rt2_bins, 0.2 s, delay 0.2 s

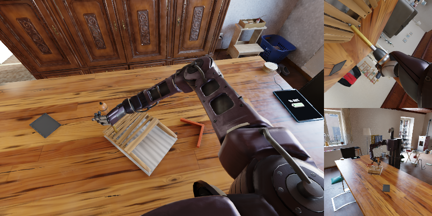R 532 69 195, 65 75 -11, -76 62 -19, 0, tips 16 60 94, 18 64 105, 4 35 101, -10 50 101, -22 76 91. Base. Head -24 53. Camera 120 -32 688, 55 -24 -80, -41 -91 0

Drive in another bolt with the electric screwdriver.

0 129 128 125 128 128 128 255 128 128 128 128 128 128 128 128 128 128 128 128 128 128 128 128 128 128 128 128
